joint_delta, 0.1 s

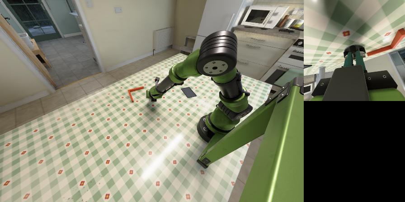R joints -63 37 -41 123 -63 19 -56, 421 79 43, 54 -37 -75, 64 76 8, 13. Camera 38 445 547, 50 -47 -73, -69 -73 0

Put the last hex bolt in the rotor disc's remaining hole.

R500500500500500500500514
